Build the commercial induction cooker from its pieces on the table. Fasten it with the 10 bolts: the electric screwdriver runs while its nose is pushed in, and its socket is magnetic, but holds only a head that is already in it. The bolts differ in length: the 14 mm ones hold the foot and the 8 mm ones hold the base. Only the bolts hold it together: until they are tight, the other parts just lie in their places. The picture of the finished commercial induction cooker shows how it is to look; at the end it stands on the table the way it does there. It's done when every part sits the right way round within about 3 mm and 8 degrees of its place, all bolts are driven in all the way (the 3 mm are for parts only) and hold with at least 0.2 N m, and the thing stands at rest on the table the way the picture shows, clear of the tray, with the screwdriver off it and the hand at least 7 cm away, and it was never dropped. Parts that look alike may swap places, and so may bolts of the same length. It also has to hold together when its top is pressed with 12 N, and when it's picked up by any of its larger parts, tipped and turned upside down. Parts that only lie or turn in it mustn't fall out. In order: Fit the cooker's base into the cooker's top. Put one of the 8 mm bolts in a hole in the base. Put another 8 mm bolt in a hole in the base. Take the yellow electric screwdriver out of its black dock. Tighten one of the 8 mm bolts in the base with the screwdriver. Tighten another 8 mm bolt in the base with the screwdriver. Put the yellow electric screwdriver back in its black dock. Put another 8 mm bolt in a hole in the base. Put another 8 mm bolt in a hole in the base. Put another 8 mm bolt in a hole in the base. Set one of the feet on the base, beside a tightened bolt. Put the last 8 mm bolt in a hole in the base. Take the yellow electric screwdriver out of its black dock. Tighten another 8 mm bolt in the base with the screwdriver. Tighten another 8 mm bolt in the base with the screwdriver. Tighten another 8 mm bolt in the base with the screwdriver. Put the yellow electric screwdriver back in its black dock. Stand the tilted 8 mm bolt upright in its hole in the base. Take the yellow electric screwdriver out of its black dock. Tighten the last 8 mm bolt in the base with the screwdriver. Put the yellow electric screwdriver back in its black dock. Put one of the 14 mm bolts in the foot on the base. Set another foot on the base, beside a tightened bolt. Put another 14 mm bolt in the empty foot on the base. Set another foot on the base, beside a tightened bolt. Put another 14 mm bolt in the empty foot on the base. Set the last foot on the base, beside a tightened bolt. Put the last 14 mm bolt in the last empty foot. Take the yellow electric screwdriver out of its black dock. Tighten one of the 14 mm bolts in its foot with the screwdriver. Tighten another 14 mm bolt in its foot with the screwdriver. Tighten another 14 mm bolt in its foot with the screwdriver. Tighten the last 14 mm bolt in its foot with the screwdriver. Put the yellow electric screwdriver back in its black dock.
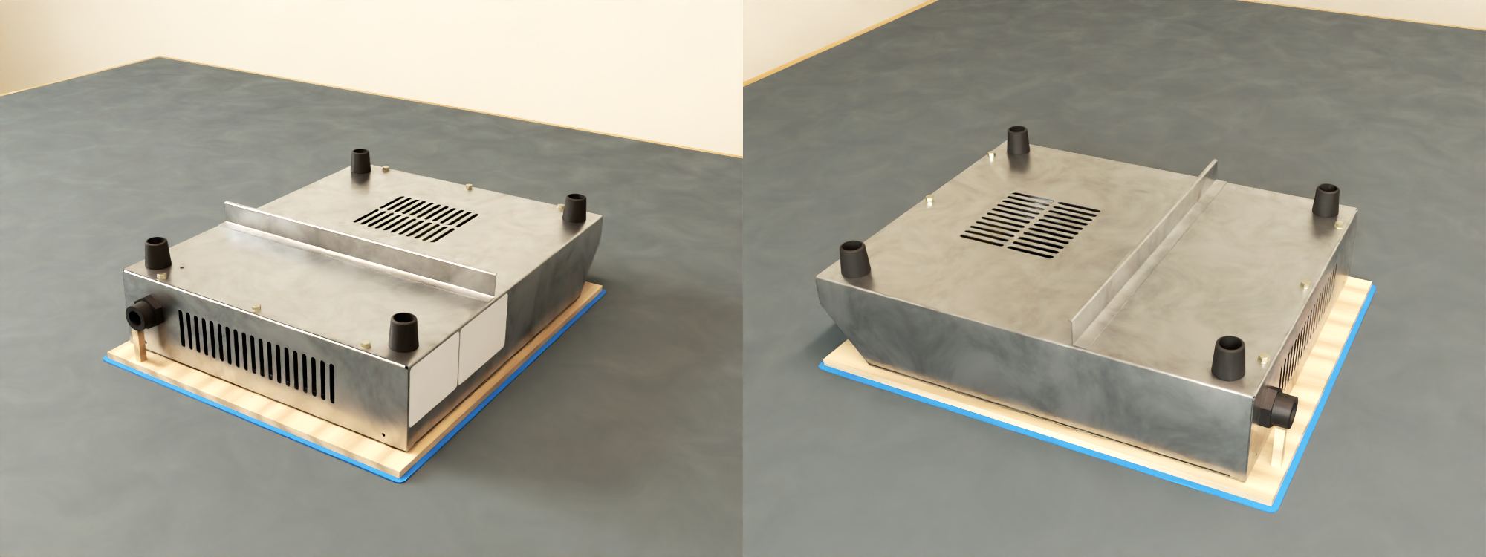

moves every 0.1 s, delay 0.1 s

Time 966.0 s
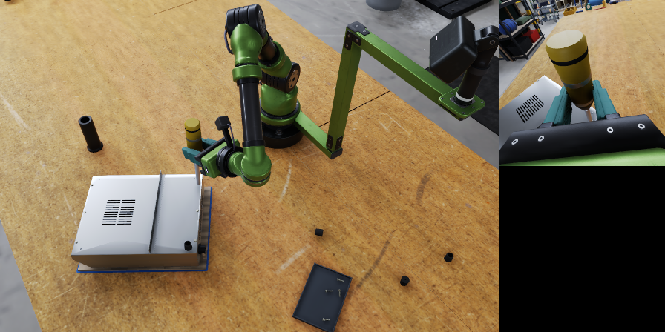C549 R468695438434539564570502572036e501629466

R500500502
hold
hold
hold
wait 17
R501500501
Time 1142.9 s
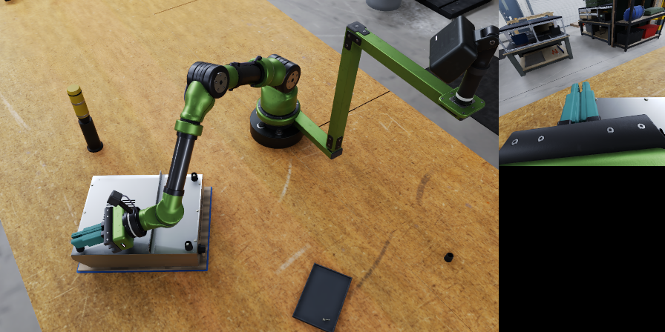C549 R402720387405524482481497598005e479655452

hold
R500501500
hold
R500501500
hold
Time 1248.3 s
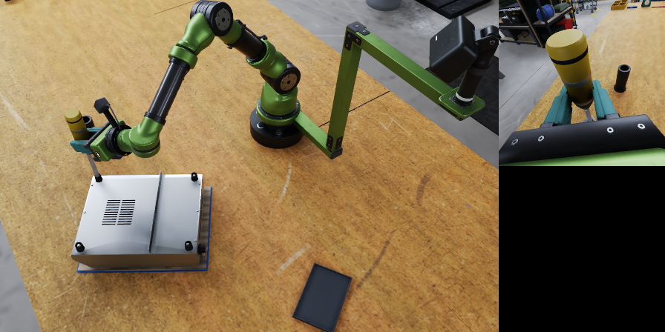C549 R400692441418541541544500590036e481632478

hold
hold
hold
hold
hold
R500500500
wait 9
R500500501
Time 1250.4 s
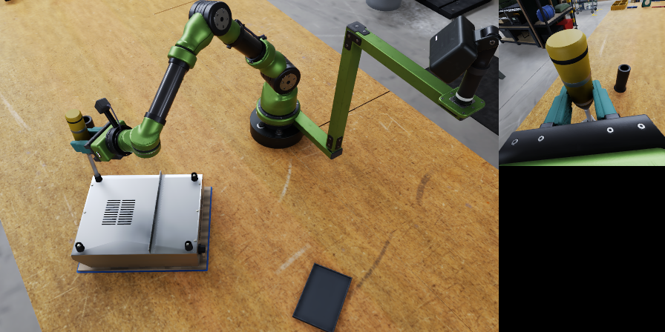C549 R400692441418540541545500590036e481633478

R500501499
R501501498
hold
R501500498
R501500498
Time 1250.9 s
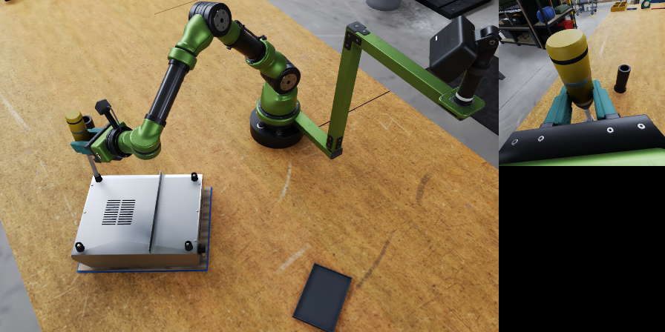C549 R400692441418540541545499589036e480633477

R501501497
R501501498
hold
R500499500
R500499501
hold
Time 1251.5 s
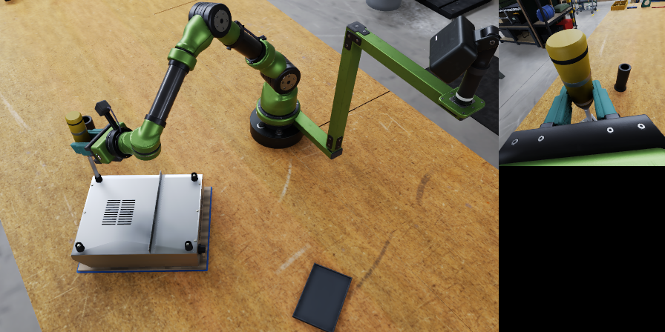C549 R400693440418540541545499589036e480633477

R499499501
hold
hold
hold
hold
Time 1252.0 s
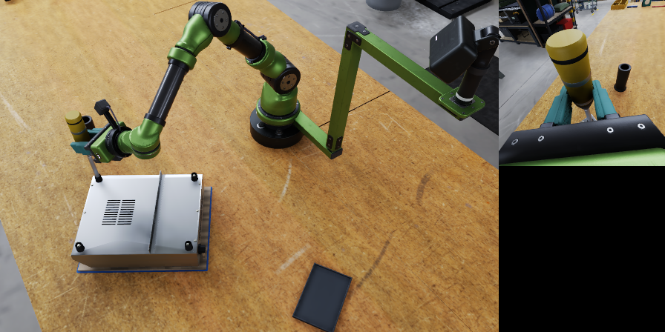C549 R400693441418541541545500589036e480633478

hold
hold
hold
hold
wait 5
R500500500
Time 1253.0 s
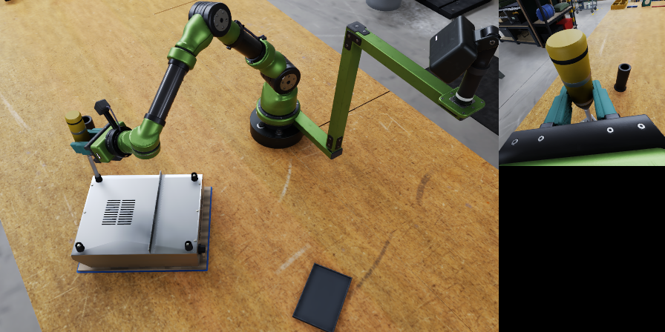C549 R400693441418541541545500589036e480633478

R500501500
R500503500
R500505500
R500505500
R500504500
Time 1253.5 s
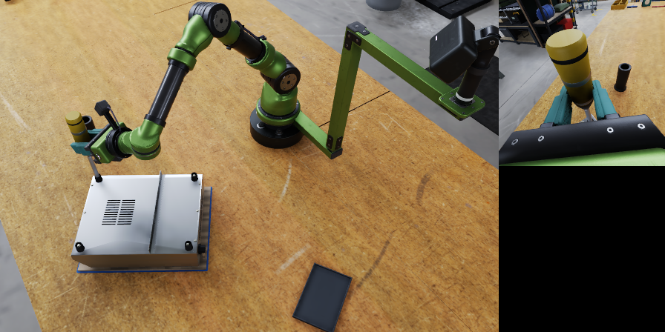C549 R400693441418541541545499589036e480633477

R500504500
hold
hold
hold
R500504500
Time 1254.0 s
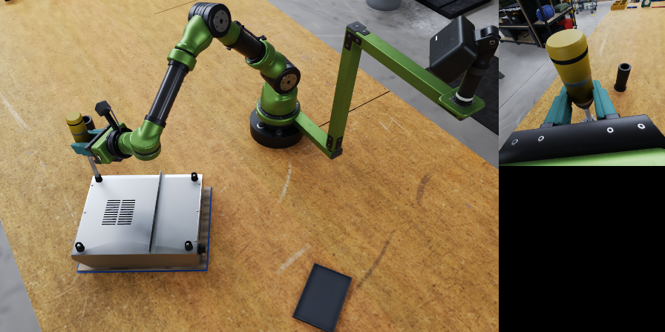C549 R400693441418540541545499589036e480633477

hold
R500505500
hold
hold
hold
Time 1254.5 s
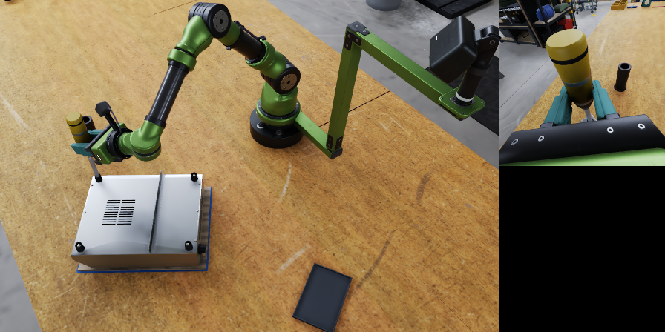C549 R400694441418540541545499589036e480633477

hold
hold
hold
R500504500
hold
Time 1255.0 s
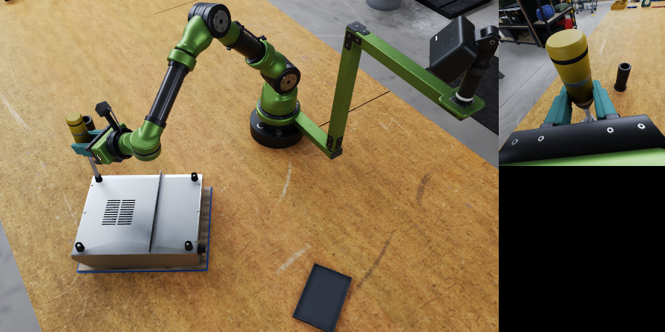C549 R400694441418540541545499589036e480633477

R500505500
hold
hold
hold
hold
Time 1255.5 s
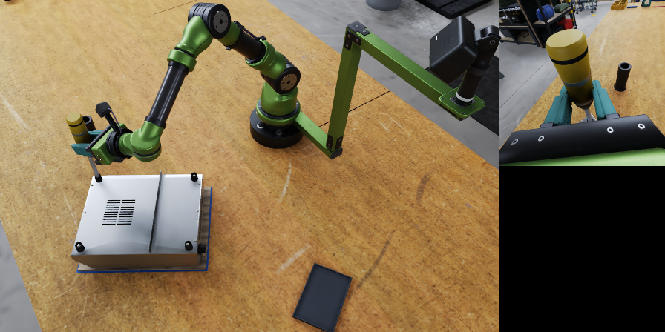C549 R400694441418540541545499589036e480633477

hold
hold
hold
hold
hold
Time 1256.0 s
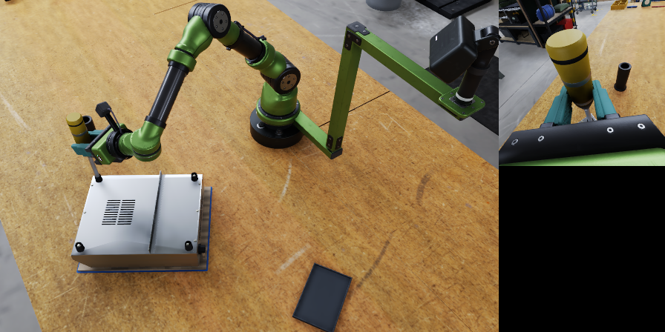C549 R400694441418540541545499589036e480633477

R500504500
hold
hold
R500504500
hold
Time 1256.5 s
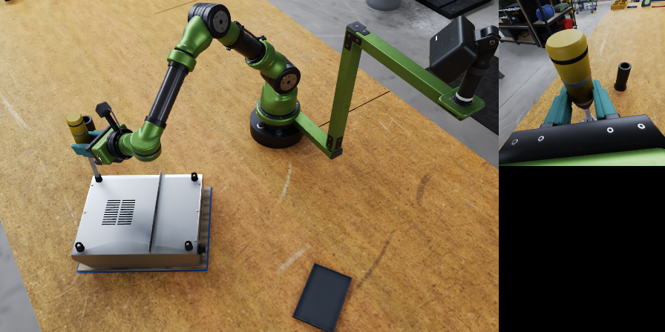C549 R400694441418540541545499589036e480634477

hold
R500504500
hold
R500505500
hold
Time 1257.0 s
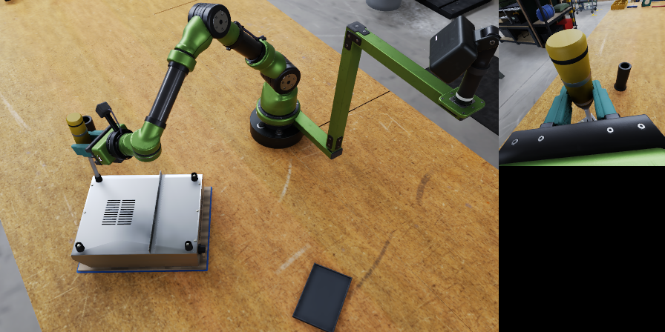C549 R400694441418540541545499589036e480634477

hold
hold
hold
hold
hold
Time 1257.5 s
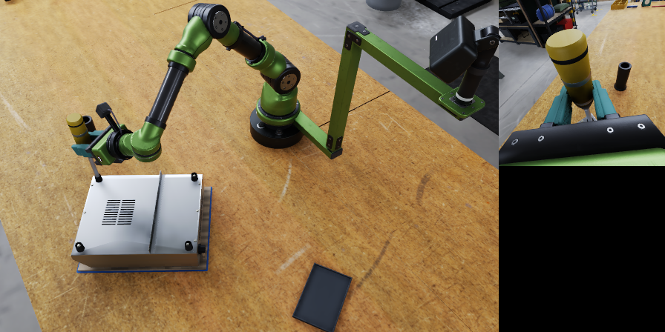C549 R400695441418540541545499589036e480634477

R500505500
hold
hold
hold
hold
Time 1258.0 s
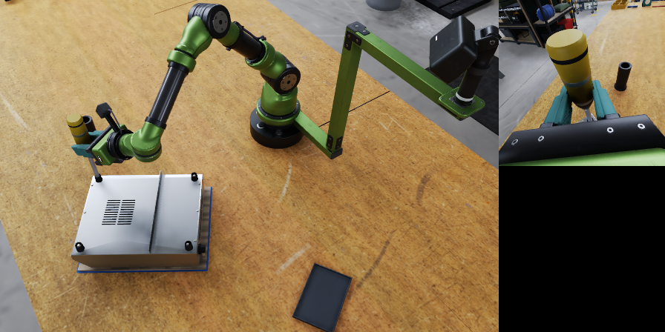C549 R400695441418540541545499590036e480634477

R500505500499500500500
hold
hold
hold
hold
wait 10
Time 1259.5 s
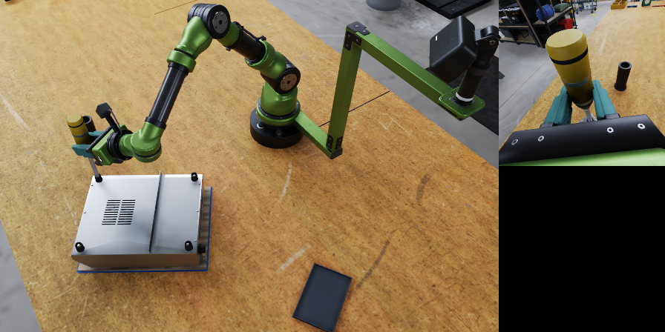C549 R400695441418540541545500589036e480634477

hold
hold
hold
hold
hold
hold
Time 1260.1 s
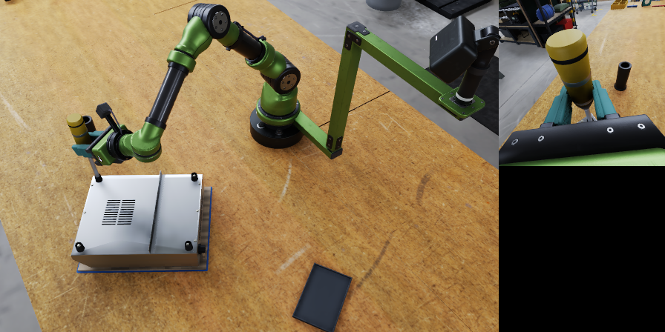C549 R400695441418540541545500589036e480634477

hold
hold
hold
hold
hold
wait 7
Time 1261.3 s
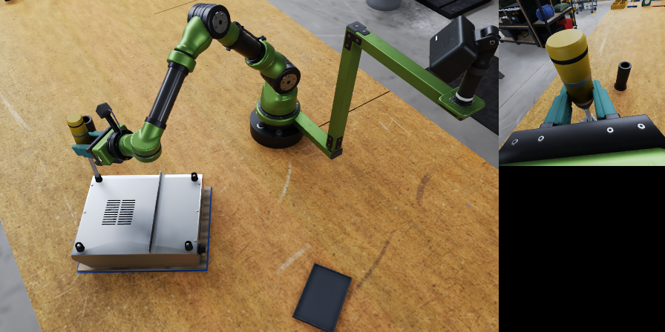C549 R400695441418540541545500589036e480634477

hold
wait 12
R500504500
R500502500
R500499499
R500495499
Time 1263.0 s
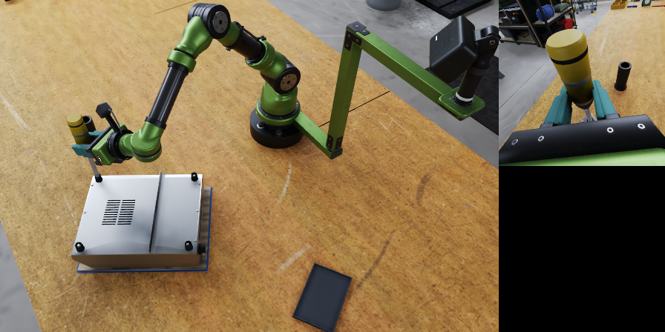C549 R400695441418540541545500589036e480634477

R501490499
R500485498
R500486497500499500500
R500490492500497499500
R499493486499496499500
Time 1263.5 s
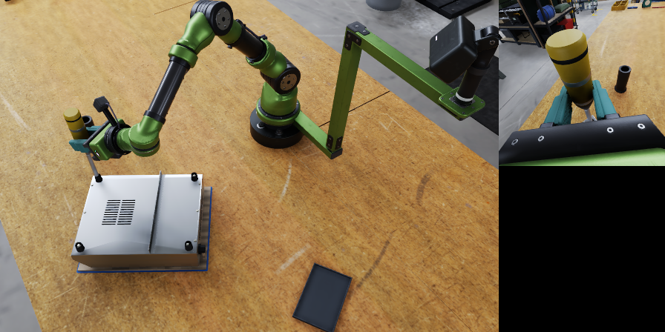C549 R400689440418541540544500590036e482632478

R499495477499493499500
R499498468499490499500
R499499459499487499500e494508492
R499498452500485499500
R500498448500484500500
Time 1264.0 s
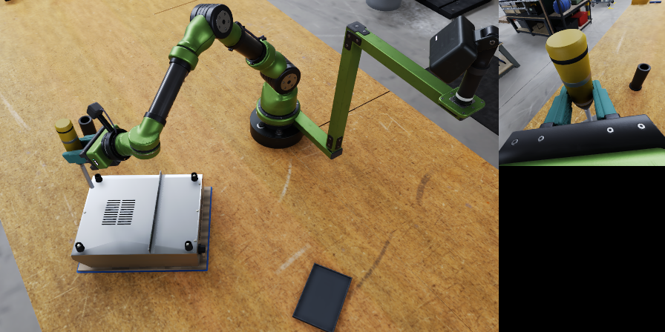C549 R400688426414544527530500595036e481634475

R501498447500483501500
R501499451500484502500
R501500455500486502500
R501501465500489502500e495511491
R501501475500491502500
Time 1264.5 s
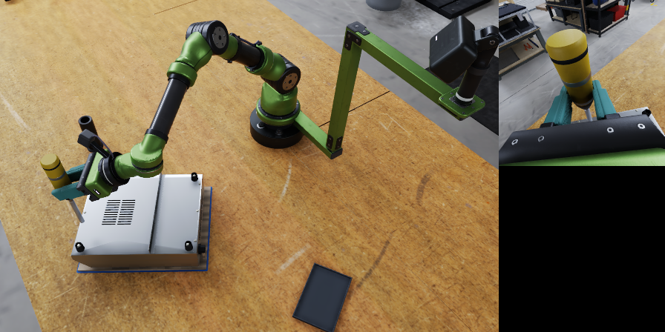C549 R400688397409542500500500600036e478641467

R501501485
R501502492500498501500
hold
hold
hold
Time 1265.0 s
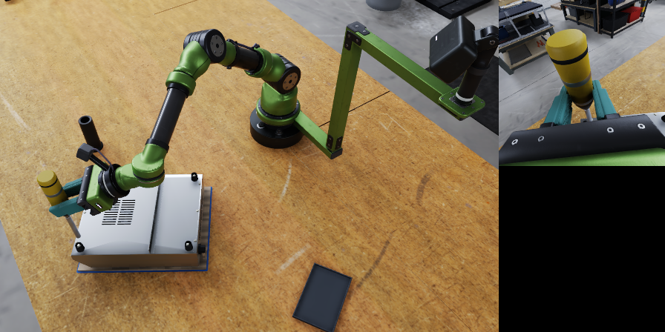C549 R401689391409541494493500600036e478643465

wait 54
R500499496
R500499491
R500501490
R500504493
R500505496
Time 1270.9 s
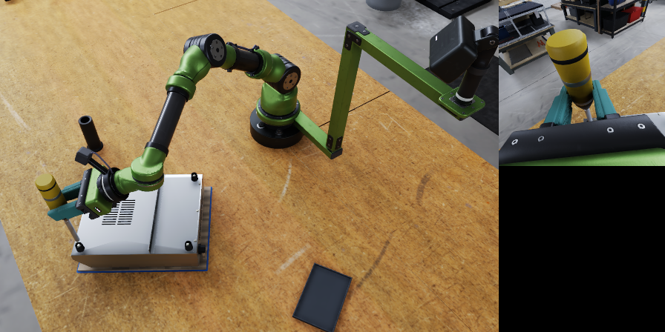C549 R401689388409541494493500600036e478645463

R500504499
R500503500
hold
hold
R501500500
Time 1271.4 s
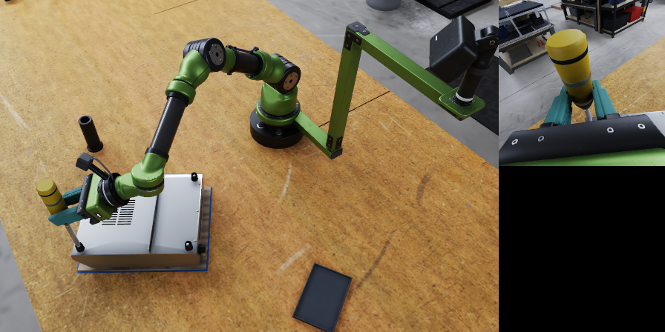C549 R401691387409541494493500600036e478646462

R501501500
R500501500
R500502500
R500502500
hold
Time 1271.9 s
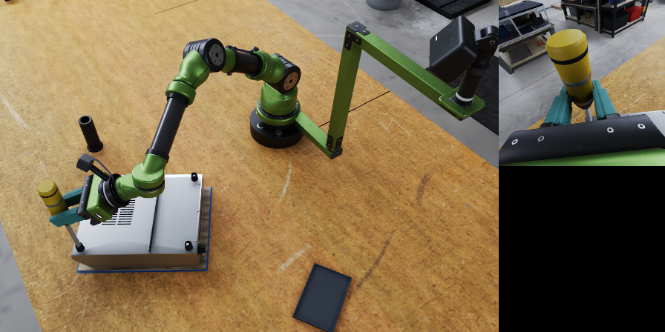C549 R401692387409541494493500600036e477646462

hold
hold
hold
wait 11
R500500501
R499500501
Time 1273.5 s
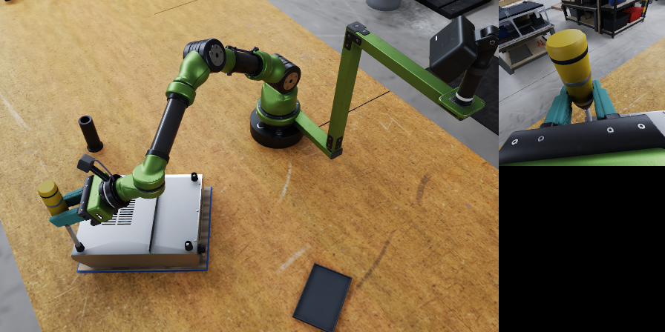C549 R401692388409540494493500600036e477646462

R499500501
hold
hold
R500499500
R501499499
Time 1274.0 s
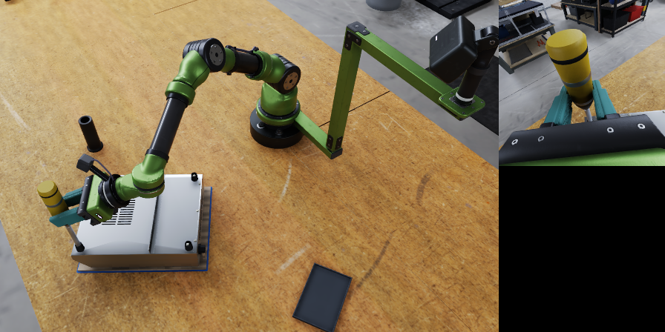C549 R401693388409541494493500600036e477647462

R501499498
R501499498
R501499499
R502499499
R501499498
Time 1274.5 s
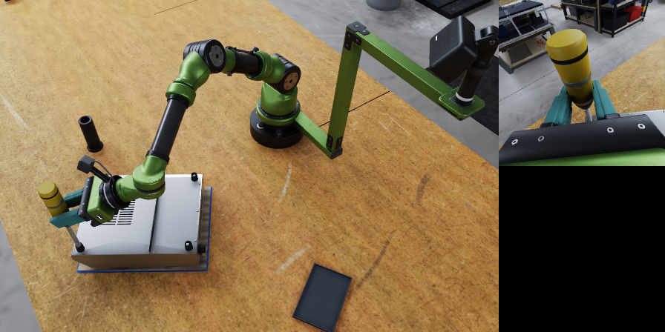C549 R401693387409541494493499600036e478647461

hold
hold
R500499500499499500500
R500500501
hold
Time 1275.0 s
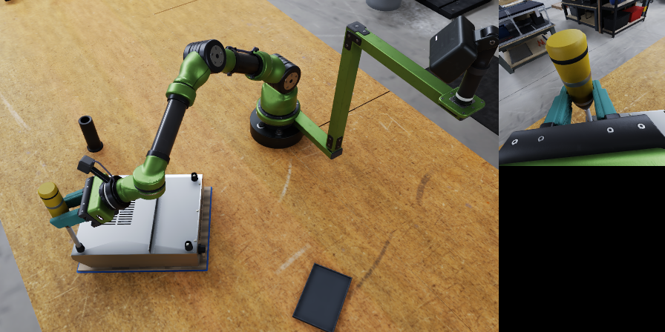C549 R401693387409541493493500600036e478647461

R500500501
hold
R499500500
hold
hold
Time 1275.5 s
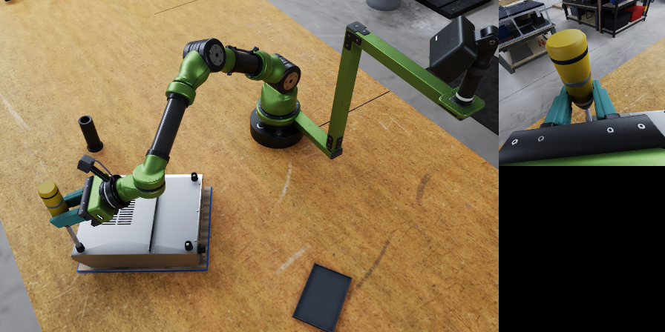C549 R401693387409541493493500600036e477647462

hold
hold
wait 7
R501501500
R501503500
R500504500
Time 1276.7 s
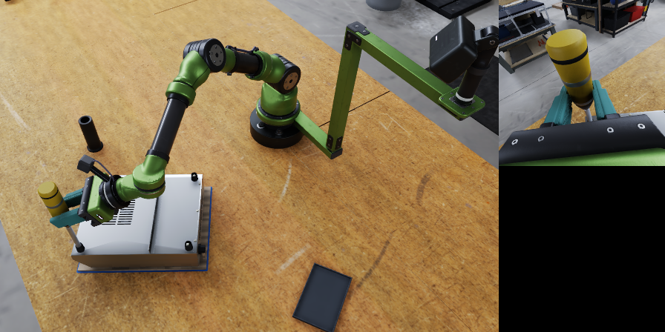C549 R401693387409541493493500600036e477646462

R500505500
R500505500
hold
hold
hold
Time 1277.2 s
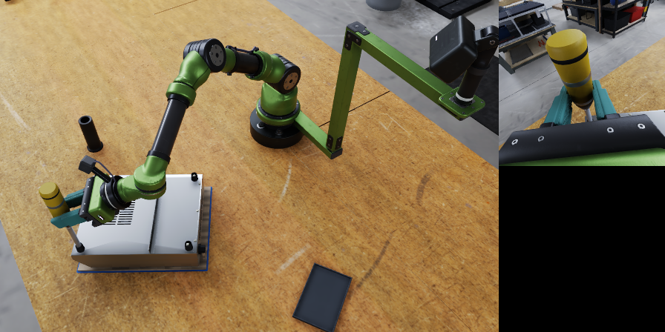C549 R401693387409540493493500600036e478647461

R499504499
hold
R500504500
hold
R500504500
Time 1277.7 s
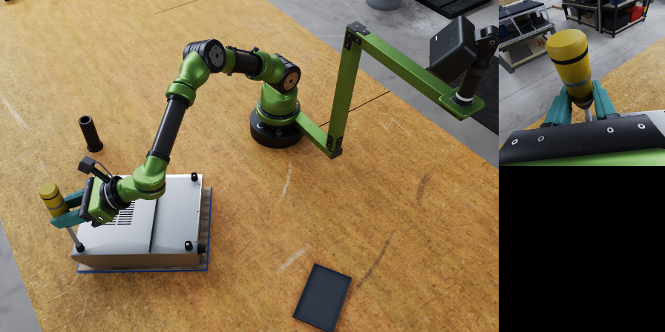C549 R401693387409541493493500600036e477647461

R500504500
hold
R500505500
hold
hold
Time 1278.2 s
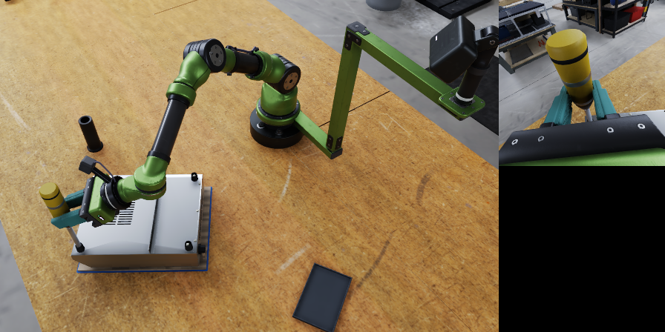C549 R401694387409540493493500600036e478647461

hold
hold
hold
hold
R500505500
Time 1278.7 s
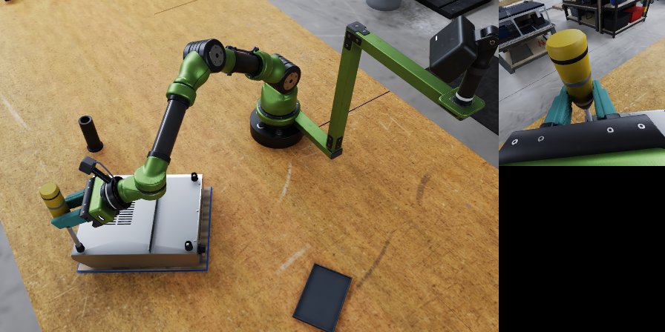C549 R401694387409540493493500600036e477647461

hold
hold
hold
hold
hold
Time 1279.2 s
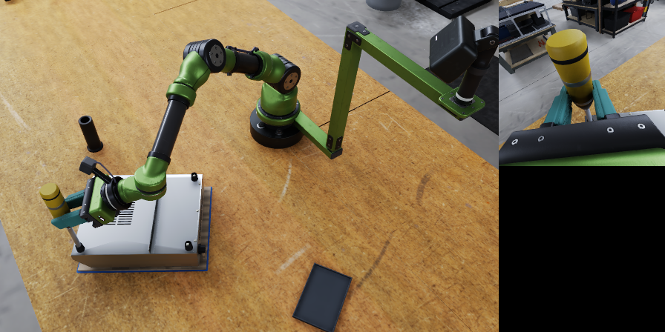C549 R401694387409540493493500600036e477647461

hold
hold
hold
hold
hold
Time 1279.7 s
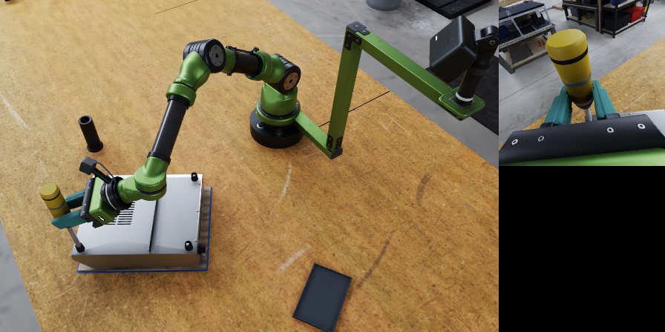C549 R401694387409540493493500600036e477647461

hold
R499504500
hold
R500504500
R500504500
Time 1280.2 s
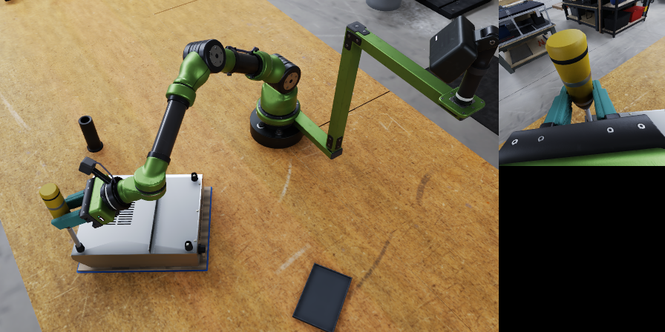C549 R401694387409540493492500600036e477647461

hold
hold
hold
R500504500
hold
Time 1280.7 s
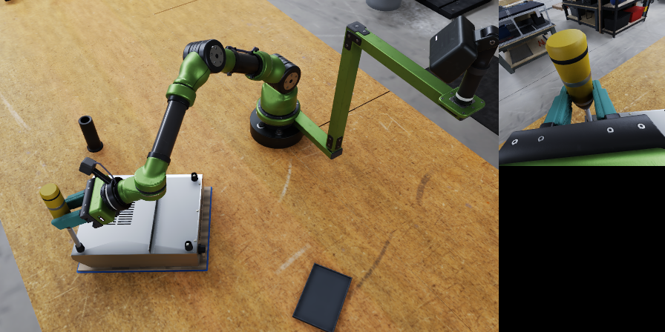C549 R401694387409540493492500600036e477647461

hold
R500505500
hold
hold
hold
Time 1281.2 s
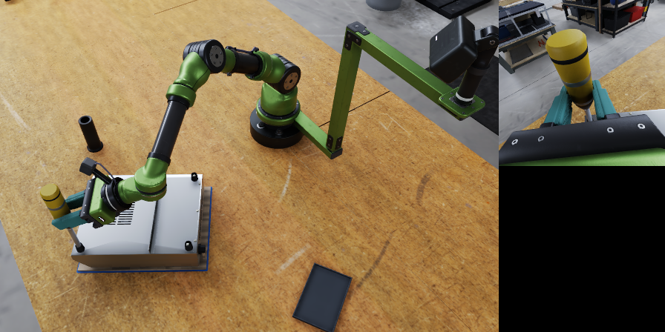C549 R401695387409540493493500600036e477647461

hold
hold
hold
hold
hold
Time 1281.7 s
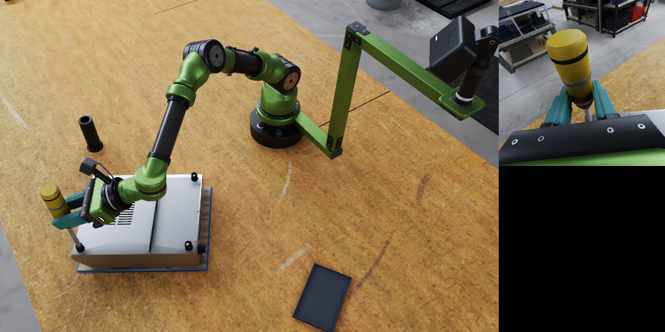C549 R401695387409540493492500600036e477647461

hold
hold
hold
hold
hold
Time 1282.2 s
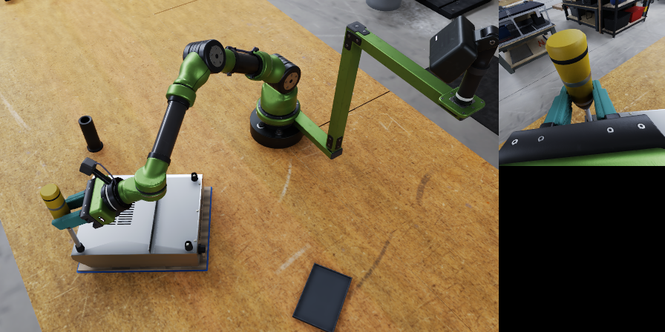C549 R401695387409540493492500600036e477647461

hold
hold
hold
hold
hold
